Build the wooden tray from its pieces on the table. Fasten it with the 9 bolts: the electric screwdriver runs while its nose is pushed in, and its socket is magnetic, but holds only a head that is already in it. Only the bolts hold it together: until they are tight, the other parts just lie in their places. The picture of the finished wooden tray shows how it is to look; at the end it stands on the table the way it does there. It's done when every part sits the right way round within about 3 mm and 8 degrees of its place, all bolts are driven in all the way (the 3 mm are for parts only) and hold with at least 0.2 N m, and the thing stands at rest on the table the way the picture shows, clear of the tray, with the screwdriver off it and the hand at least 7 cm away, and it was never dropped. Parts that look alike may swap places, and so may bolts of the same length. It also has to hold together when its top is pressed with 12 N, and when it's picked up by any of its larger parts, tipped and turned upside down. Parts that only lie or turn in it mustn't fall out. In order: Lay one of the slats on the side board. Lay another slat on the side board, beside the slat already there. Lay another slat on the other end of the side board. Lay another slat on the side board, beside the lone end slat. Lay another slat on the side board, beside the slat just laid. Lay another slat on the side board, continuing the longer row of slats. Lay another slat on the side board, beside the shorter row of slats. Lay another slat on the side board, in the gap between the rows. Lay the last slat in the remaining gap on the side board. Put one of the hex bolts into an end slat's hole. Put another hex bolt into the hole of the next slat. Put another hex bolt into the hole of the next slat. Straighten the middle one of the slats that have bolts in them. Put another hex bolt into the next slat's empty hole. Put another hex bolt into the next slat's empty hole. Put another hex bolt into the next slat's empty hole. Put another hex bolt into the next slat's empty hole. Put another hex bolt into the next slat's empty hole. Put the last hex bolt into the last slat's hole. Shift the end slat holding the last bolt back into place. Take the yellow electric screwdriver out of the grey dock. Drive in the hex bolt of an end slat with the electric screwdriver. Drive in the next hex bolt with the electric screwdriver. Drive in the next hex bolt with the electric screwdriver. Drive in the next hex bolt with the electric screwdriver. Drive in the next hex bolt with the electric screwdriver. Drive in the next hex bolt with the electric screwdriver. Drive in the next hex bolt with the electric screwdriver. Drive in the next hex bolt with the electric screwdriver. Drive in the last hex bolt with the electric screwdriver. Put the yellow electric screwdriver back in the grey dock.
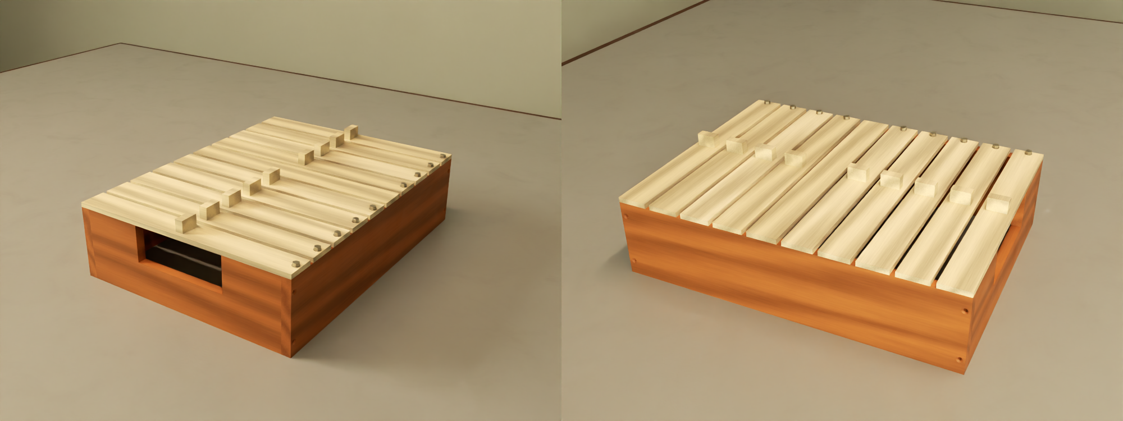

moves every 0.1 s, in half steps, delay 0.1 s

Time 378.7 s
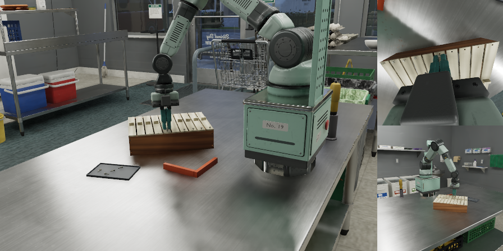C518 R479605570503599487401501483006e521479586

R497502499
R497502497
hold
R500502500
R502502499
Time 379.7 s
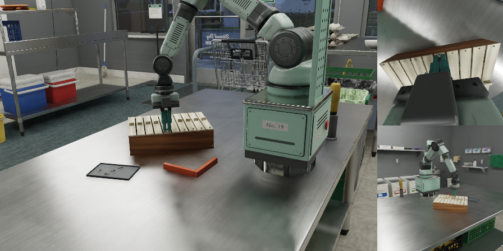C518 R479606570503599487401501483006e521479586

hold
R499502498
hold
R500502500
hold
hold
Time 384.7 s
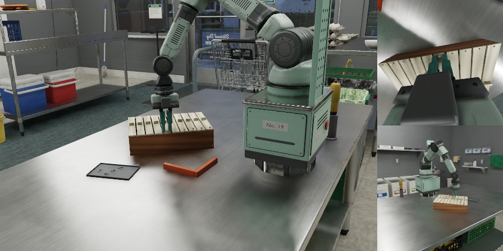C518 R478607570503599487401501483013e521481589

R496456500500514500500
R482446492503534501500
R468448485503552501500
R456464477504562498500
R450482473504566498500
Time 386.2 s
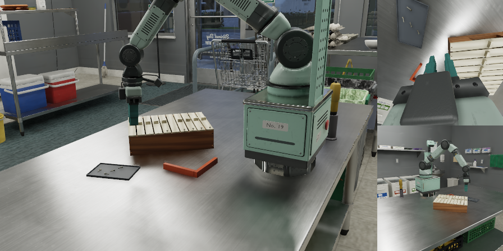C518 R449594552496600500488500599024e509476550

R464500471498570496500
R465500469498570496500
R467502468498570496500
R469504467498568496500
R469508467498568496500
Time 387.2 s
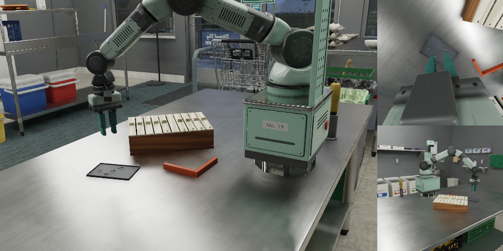C518 R432597535502600498592499540024e499494529

R473532466496568502500
R474538470496570502500
R478548472496568500500
R481556475496568500500
R486558482496562502500
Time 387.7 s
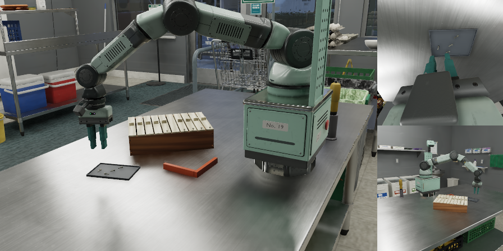C518 R426608527500600495598499479024e495507524

R491558489497552503500
R496554495499534503500
R497546497500516500500
R497528499
hold
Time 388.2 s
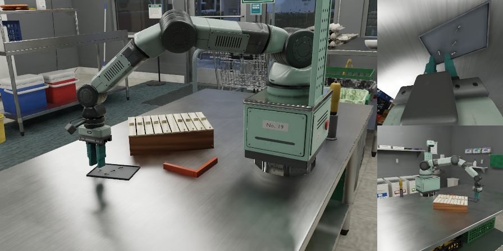C518 R424621526498600494588499453024e493517522

R500500500499500503500
hold
R500500500500500500500
hold
hold
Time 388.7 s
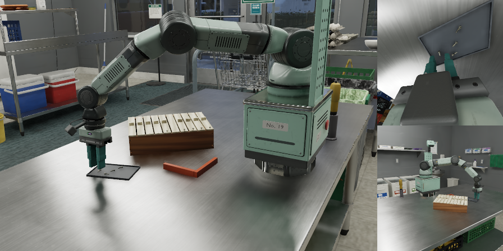C518 R424621526497600494588500453024e493516522

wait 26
R500500500500500500488
R501504502500504500500
R502508504500508500500
R502510504
R500510504500504500500
R500510506
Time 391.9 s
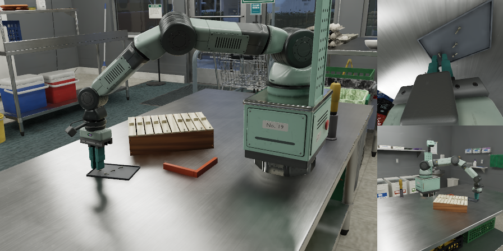C518 R424622526497600494587500450012e493517522

R502510506
R504510505
R502510504
R502508504
R503506503
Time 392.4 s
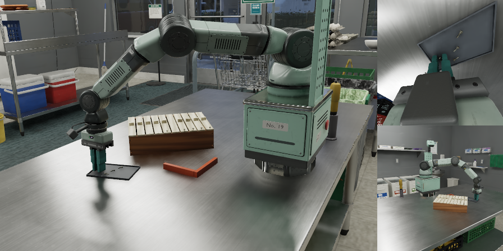C518 R425625527497600494586500449012e493519523

R503506503
R500500500
hold
hold
hold
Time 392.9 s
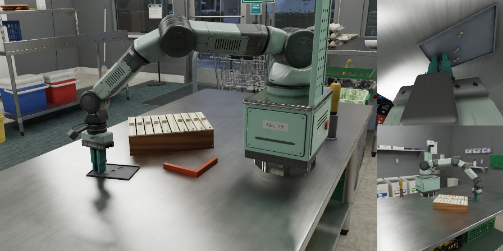C518 R425625527497600494586500449012e493519523

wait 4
R500502500500500500488
hold
hold
R502502499
hold
hold
hold
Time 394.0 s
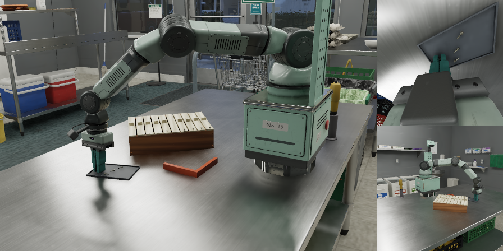C518 R425625527497600494586500449006e493519523

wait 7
R500502500500498500500
R502494499500488500500
R503486501500474500500
R503486501500454500500
R503490501500438500500
R502496499500432500500
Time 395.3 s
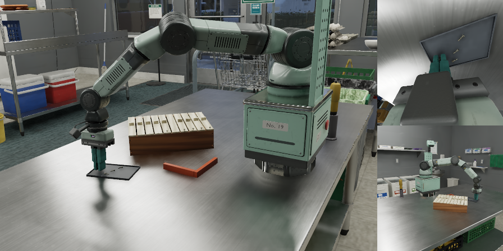C518 R426624528498600494594500467006e493517524

R503498501500428500500
R504500500499428498500
R503498501499428498500
R503500501500430500500
R503500501500428500500
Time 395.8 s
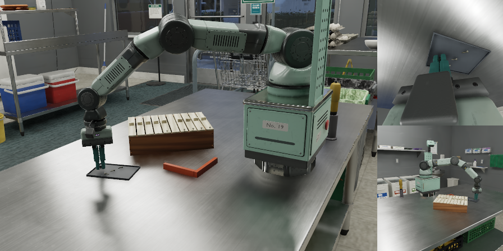C518 R426623528503600494595499530006e492518529

R503500503500428500500
R503500503500430500500
R503500503500428500500
R503500503500428500500
R503500503500430500500
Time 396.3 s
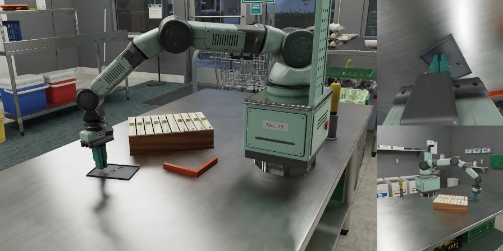C518 R427623528506600497551499586006e491518532

R503500501500428500500
R503500503500428500500
R503500503500428500500
R502500504500428500500
R501500502500430500500
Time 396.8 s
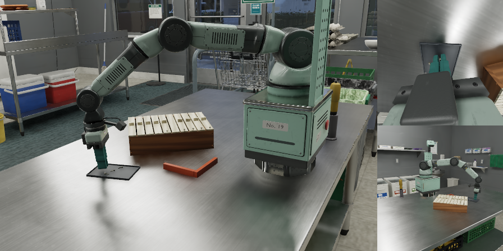C518 R428623529507600501488500599006e491518534

R503500501500430500500
R503500501500428500500
R502500504500428500500
R502498504500428500500
R501498502500428500500
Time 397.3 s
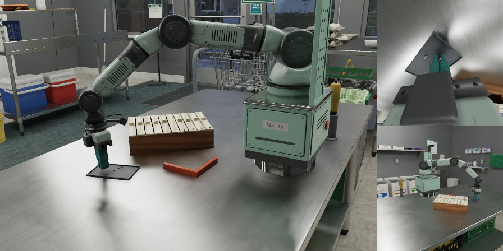C518 R428623530506600505435500576006e491517536

R503500501500428500500
R501502502500428500500
R501502502500428500500
R501500502500428500500
R501500502500430500500
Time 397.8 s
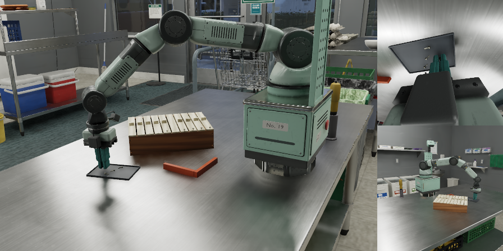C518 R429623530502600507402500520006e491515540

R499502503500430500500
R499504503500430500500
R501508502500448500500
R502512499500466500500
R502512499500486500500
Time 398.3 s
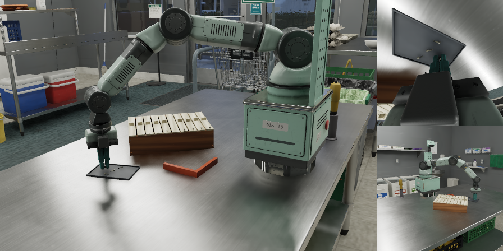C518 R429624531498600507409501459006e491515545

hold
hold
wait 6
R500500500500500500515
R500500500500500500507
hold
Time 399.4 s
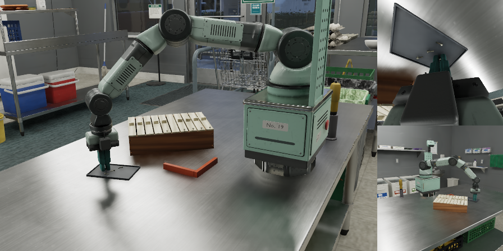C518 R429625531497600507411501455006e491515545

hold
R500494500503500503511
R500482500511500506500
R502474499524498512500
R502474499541500520500
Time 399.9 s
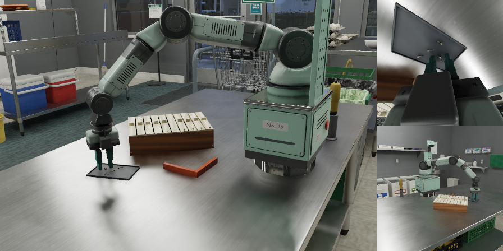C518 R429623531494599512411500455024e492513543

R502478499552500526500
R499480498555500529500
R499480498558500530500
R498480501557500528500e542546361
R499484498555500527500
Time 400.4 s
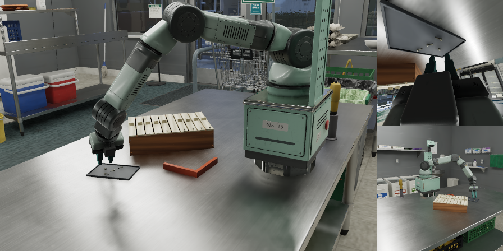C518 R429617531473579555411500455024e498509511

R500490496549500525500
R502500495539500521500
R501514497525500513500
R502520499514500507500
R501514502
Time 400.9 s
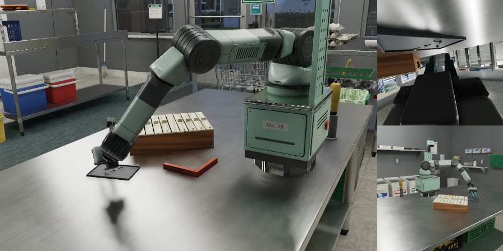C518 R429617530462551577411500455024e506525490

hold
hold
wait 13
R500500500500500500488
R501502502
R500508504500498500500
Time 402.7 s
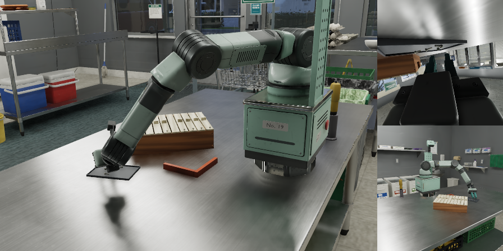C518 R429618530461549578411500455014e506528489

R498510505500496500500
R497510503500496500500
R497510503500496500500
R498510505500496500500
R498510505
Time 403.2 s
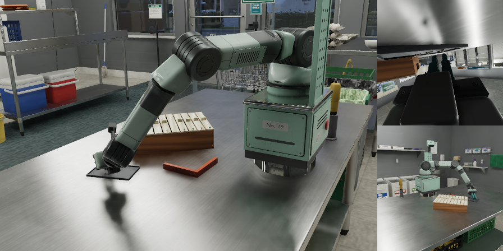C518 R429621531459549576412500452012e506530489

R497508503
R499508503
R498508501
R496508502
R502500499
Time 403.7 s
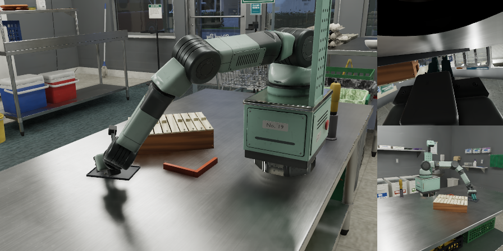C518 R428623532458549576412500452012e506531490

hold
R502500499
hold
hold
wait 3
R499502498500500500488
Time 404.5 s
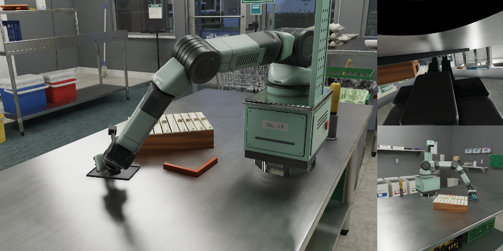C518 R428623532458550576412500452012e506531490

hold
R500502500
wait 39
R501498502
R501478502497500499500
R501452502494502496500
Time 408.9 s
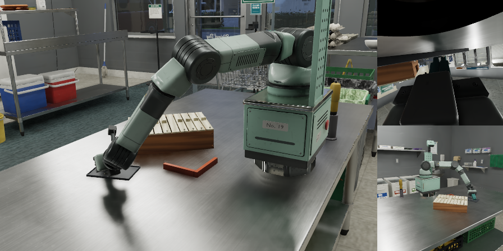C518 R428623532458549576412500452006e506531490

R506428508484506492500
R515414520472510486500
R527416534464512480500
R537428547458512478500
R548446558454514478500
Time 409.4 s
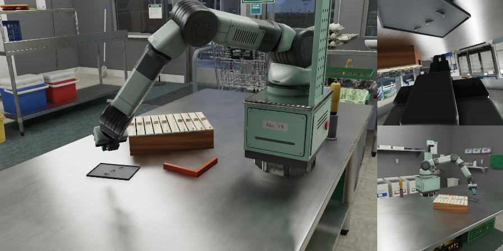C518 R432603537470569565409500458006e505498504

R556460561450516479500
R562472565448516480500
R567480567448516480500
R573488567447516481500
R573494561447514483500
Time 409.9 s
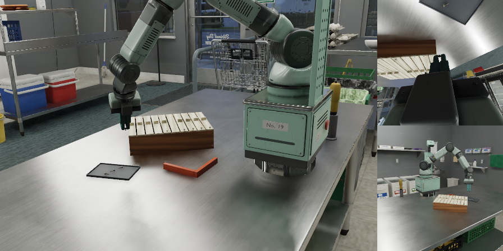C518 R448595553491595531405500470006e508476543

R576498557451514486500
R579502556452514488500
R572516548458512492500
R556532535467508494500
R534544520481506495500
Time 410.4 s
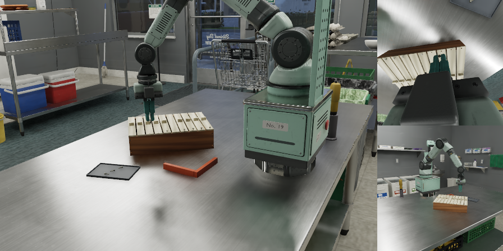C518 R466595566501600494402500480006e517474573

R515546509490504496500
R503530501
hold
R500500500
hold
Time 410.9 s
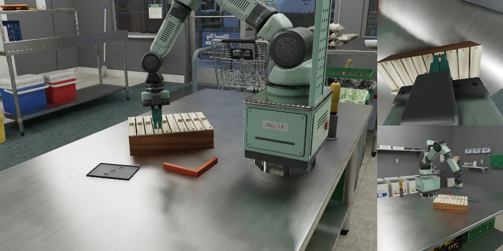C518 R470604568504599484401501483006e517480582

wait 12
R499502503
R500504504
hold
R498502501
R500502500
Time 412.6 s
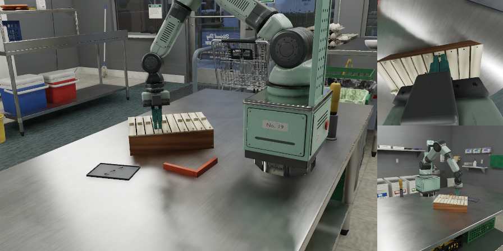C518 R471604569504599484401501483006e517480582

R500502500
R502504499
hold
R502502499
R500502500
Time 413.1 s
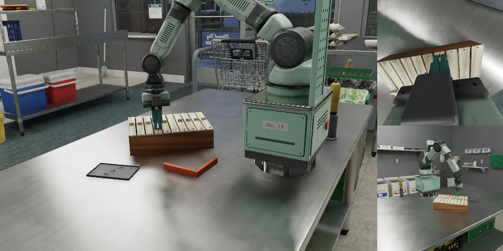C518 R471605569504599484401501483006e517481582

R497502499
R495502498
R499502498
R502502499
R504502500
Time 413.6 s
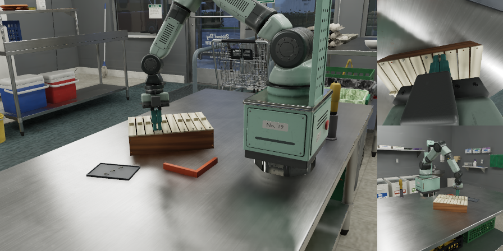C518 R470605569504599484401501483006e516481582

R504504500
R502504499
R499502498
hold
R497502497
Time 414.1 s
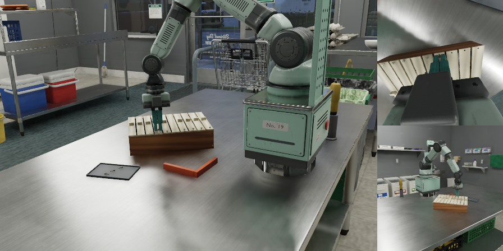C518 R471605569504599484401501483006e516481582

hold
R500500500
R500502500
R501502502
hold
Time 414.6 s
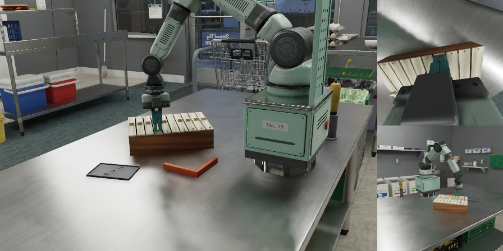C518 R471606568504599484401501483006e516482582

R499502503
hold
hold
hold
hold
Re513510531
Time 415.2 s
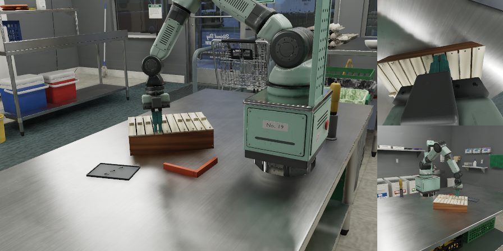C518 R471606569504599484401501483006e516482583

hold
hold
hold
hold
hold
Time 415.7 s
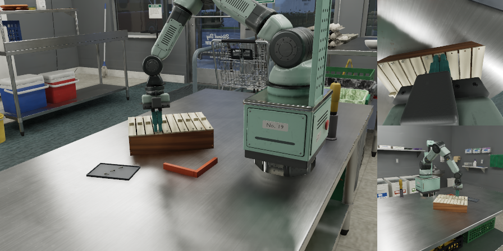C518 R471606569504599484401501483006e518484587

hold
hold
hold
hold
hold
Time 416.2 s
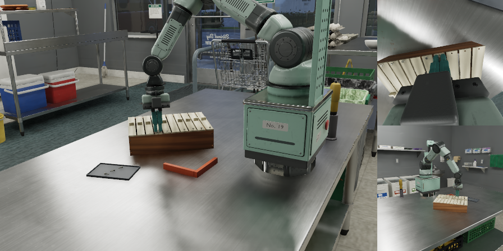C518 R471606569504599484401501483006e518484587

hold
hold
hold
hold
hold
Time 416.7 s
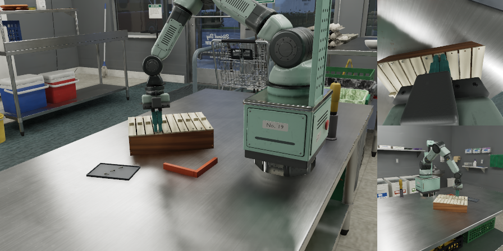C518 R471606569504599484401501483006e518484587

hold
hold
hold
hold
hold
